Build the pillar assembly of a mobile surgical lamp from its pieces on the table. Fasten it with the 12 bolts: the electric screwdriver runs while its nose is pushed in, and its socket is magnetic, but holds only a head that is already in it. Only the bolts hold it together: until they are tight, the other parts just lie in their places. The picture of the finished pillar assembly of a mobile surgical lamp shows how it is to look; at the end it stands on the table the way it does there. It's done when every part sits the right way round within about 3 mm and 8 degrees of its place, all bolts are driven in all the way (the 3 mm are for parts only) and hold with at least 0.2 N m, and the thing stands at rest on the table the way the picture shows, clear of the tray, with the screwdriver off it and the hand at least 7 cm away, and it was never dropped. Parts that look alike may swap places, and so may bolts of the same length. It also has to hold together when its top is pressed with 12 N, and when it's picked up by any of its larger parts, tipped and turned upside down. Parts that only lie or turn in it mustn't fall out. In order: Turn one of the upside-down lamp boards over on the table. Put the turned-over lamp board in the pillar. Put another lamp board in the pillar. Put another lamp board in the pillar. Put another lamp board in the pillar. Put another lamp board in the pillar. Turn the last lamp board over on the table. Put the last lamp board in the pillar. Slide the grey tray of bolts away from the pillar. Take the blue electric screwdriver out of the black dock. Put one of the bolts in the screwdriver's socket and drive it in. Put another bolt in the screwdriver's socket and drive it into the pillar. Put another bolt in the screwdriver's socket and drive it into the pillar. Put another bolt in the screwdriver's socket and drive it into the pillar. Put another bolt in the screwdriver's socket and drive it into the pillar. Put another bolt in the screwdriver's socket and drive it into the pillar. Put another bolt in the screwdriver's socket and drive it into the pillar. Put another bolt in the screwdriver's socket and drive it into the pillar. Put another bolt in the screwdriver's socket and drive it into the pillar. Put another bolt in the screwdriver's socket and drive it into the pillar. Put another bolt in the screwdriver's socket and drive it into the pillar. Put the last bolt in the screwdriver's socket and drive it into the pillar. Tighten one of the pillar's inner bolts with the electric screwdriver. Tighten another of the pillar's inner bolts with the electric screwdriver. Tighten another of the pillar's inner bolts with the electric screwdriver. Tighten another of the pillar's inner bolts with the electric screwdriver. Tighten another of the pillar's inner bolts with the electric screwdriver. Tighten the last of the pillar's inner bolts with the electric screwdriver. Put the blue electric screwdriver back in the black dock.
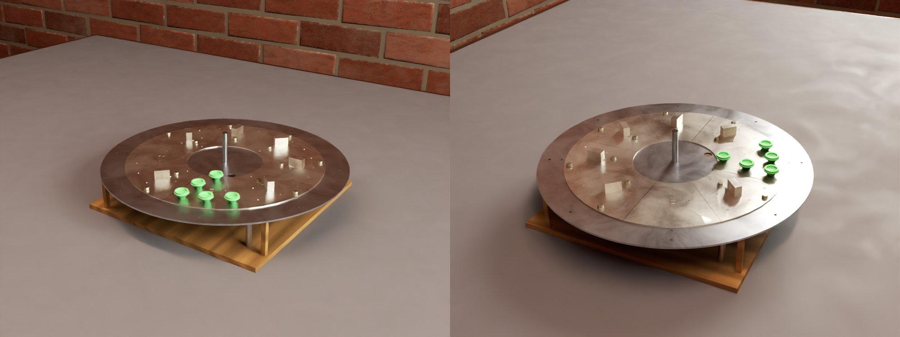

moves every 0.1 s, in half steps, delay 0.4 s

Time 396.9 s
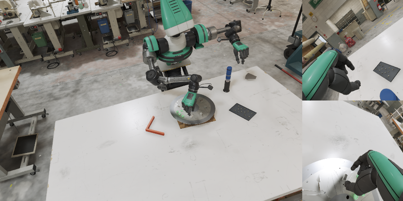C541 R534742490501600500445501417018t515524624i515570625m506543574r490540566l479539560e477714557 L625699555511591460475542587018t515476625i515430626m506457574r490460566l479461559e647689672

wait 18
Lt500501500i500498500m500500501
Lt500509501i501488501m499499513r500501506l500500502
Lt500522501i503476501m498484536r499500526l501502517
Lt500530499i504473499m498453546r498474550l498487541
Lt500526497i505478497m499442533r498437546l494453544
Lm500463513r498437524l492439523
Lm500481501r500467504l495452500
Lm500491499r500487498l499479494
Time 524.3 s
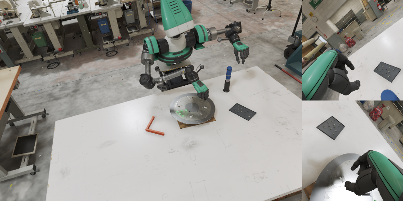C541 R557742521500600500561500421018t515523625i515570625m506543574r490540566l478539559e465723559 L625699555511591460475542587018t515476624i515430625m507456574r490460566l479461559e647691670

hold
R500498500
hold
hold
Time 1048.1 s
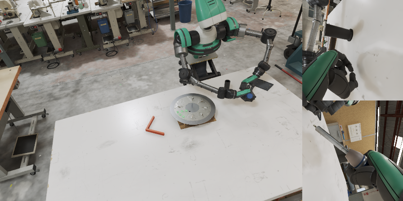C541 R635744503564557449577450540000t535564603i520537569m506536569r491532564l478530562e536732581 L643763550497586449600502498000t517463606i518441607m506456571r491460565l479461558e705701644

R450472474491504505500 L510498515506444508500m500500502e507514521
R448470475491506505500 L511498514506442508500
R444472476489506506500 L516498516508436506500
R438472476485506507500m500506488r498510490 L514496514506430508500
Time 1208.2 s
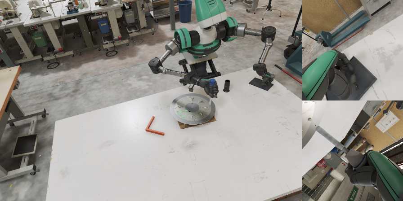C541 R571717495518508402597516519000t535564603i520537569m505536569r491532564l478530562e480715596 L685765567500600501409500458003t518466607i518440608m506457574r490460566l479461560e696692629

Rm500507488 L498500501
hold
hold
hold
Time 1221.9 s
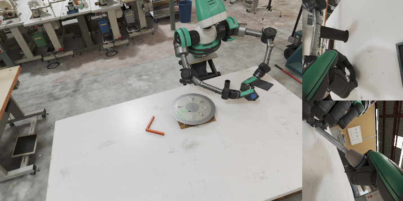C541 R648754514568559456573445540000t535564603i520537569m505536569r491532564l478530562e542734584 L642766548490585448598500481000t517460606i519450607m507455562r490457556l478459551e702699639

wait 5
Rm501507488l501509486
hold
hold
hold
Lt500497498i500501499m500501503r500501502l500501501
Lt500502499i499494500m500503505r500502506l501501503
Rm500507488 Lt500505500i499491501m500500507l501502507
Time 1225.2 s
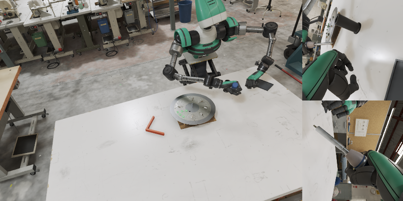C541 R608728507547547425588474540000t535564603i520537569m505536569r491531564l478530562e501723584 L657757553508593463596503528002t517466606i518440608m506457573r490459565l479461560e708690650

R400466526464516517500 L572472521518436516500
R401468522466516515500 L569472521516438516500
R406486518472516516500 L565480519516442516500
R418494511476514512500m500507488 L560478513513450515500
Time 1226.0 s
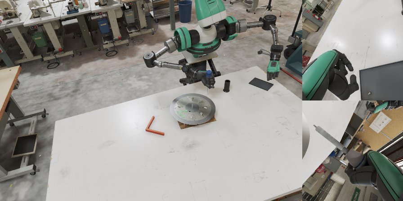C541 R567715516520511403597511521000t535564603i520537569m506536569r491531564l478530562e468704609 L686746562503600497537501593002t517466606i518440608m506457574r490459565l479461560e711685667

R497500500
Rm500507488
R500498503
hold
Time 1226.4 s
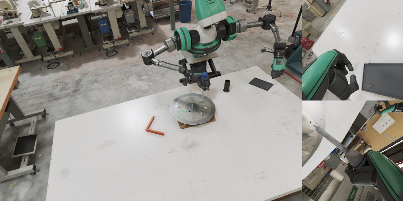C541 R563719516519508402597514520000t535564603i520537569m505536569r491531564l478530562e467704612 L690744563500600500525500597002t517466606i518440608m506457574r490459565l479461560e711686669

hold
hold
hold
hold
hold
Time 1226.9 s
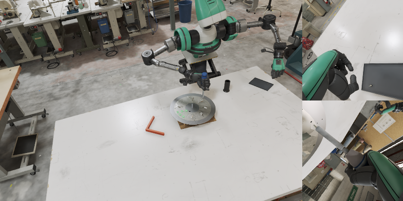C541 R563719516519508402597514519000t535564603i520537569m505536569r491531564l478530562e467704612 L690744563500600500525500597002t517466606i518440608m506457574r490459565l479461560e711686669

hold
hold
Rr498510492
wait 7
R500502503
R501504504
R499506506r499511492
R498504504
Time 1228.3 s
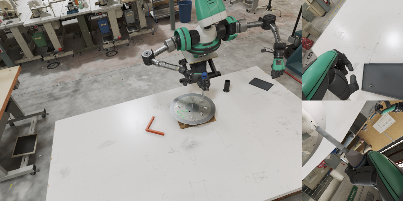C541 R563719516518508402597514519000t535564603i520537569m505536569r491531564l478530562e467704612 L690744563500600500525500597002t517466606i518440608m506457574r490459565l479461560e711686669

R498502504502500499500
Rm500507489
hold
R501500502l501510488
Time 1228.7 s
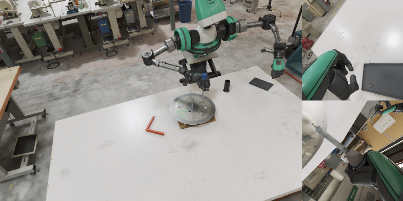C541 R563720517518508402597514519000t535564603i520537569m505536569r491532564l478530562e467705612 L690744563500600500525500597002t517466606i518440608m506457574r490459565l479461560e711686669

R503500500
R503498500
R501498504r499510491
Rl500509487
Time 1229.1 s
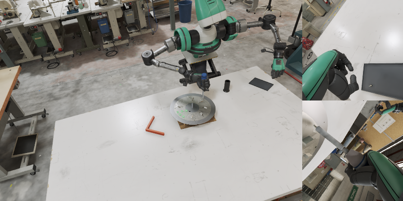C541 R563720517518508402597513519000t535564603i520537569m505536569r491532564l478530562e467705613 L690744564500600500525500597002t517466606i518440608m506457574r490459565l479461560e711686669

R498502504
R498500501
R498500501i502506487
hold
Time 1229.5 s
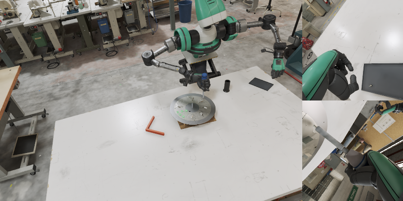C541 R563720517519508402597513519000t535564603i520537569m505536569r491532564l479530562e467706612 L690744563500600500525500597002t517466606i518440608m506457574r490459565l479461560e711686669

hold
hold
hold
Ri501507487
Rl500509487
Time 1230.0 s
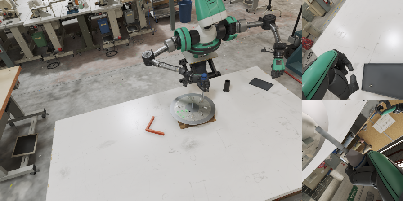C541 R563721517518508402597513519000t535564602i520537569m505536569r491532564l479530562e467706613 L690744564500600500525500597002t517466606i518440608m506457574r490459565l479461560e711686669

Rm500507488
R500498500
hold
R498500501
hold
R500500500i500507487
R500500500
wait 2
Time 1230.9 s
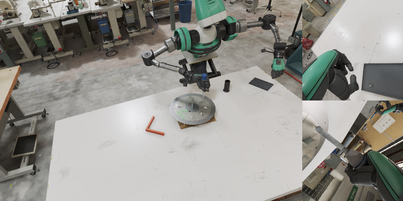C541 R563721516519508402597513519000t535564602i520537569m505536569r491532564l478530562e467706613 L690744563500600500525500597002t517466606i518440608m506457574r490459565l479461560e711686669

hold
hold
hold
Ri501506487
R500502500
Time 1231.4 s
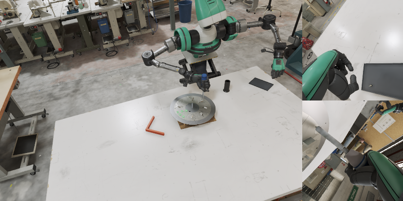C541 R563721516519509402597513520000t535564603i520537569m505536569r491532564l478530562e467706612 L690744564500600500525500597002t517466606i518440608m506457574r490459565l479461560e711686669

R500506500
R500510500l500509487
R502512499
R500512497
R500510497
R500510497
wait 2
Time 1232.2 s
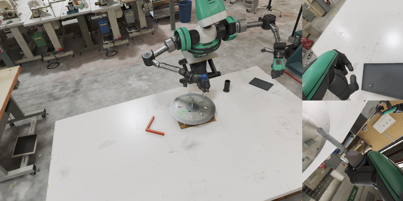C541 R563722516519509402597513520000t535564603i520537569m505536569r491532564l478530562e467706612 L690744564500600500525500597002t517466606i518440608m506457574r490459565l479461560e711685669

R502510499
Ri502506487
hold
hold
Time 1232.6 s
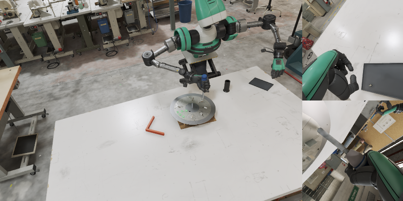C541 R563723516519509402597513520000t535564603i520537569m505536569r491532564l478530562e467706612 L690744564500600500525500597002t517466606i518440608m506457574r490459565l479461560e711685669

hold
hold
R502510499
hold
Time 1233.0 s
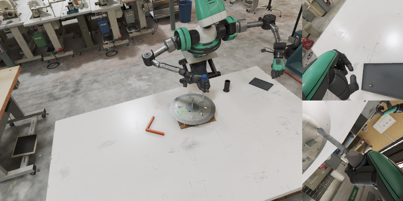C541 R563723516519509402597513520000t535564603i520537569m505536569r491532564l478530562e467706612 L690744564500600500525500597002t517466606i518440608m506457574r490459565l479461560e711686669

Ri501507487
hold
hold
hold
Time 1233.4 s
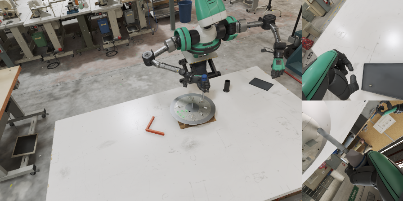C541 R563723516519509402597513520000t535564603i520537569m505536569r491532564l478530562e467706612 L690744564500600500525500597002t517466606i518440608m506457574r490459565l479461560e711686669

Rr498510491
hold
R499510498m501506488
hold
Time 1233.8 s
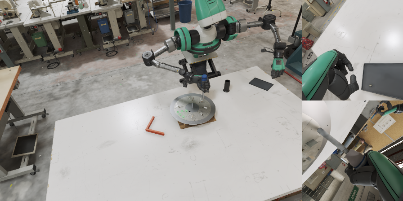C541 R563723516519509402597513520000t535564603i520537569m505536569r491532564l478530562e467706612 L690744564500600500525500597002t517466606i518440608m506457574r490459565l479461560e711686669

R502510499
R502510499
hold
Rr499510492
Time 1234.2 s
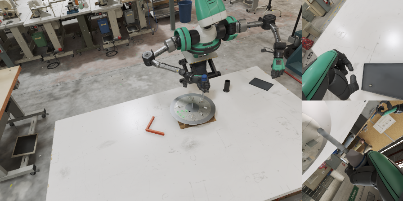C541 R563723516519509402597513520000t535564603i520537569m506536569r490531564l478530562e467706612 L690744564500600500525500597002t517466606i518440608m506457574r490459565l479461560e711686669

hold
Ri501507487
Rm500507488
hold
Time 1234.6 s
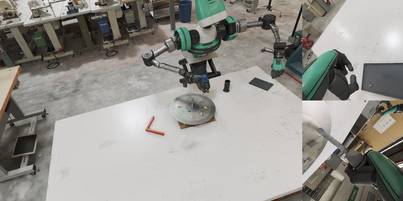C541 R563723516519509402597513520000t535564603i520537569m506536569r490531564l478530562e467707612 L690744564500600500525500597002t517466606i518440608m506457574r490459565l479461560e711686669

hold
Rr499510491
hold
hold
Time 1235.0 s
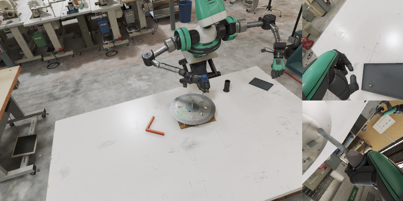C541 R563723516519509402597513520000t535564602i520537569m506536569r491532564l478530562e467706612 L690744564500600500525500597002t517466606i518440608m506457574r490459565l479461560e711686669

hold
Rl501509486
R504508499500502503500
R516500500497502515500
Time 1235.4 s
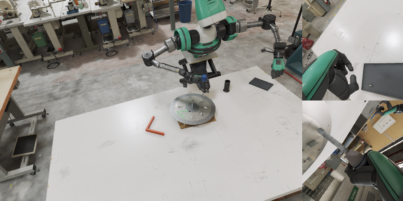C541 R563723516519509402597513520000t535564602i520537569m506536569r491532564l478530562e467707612 L690744564500600500525500597002t517466606i518440608m506457574r490459565l479461560e711686669

R527494504493500526500
R534498506493500532500
R534504506494500531500
R524502504495498522500r499510492
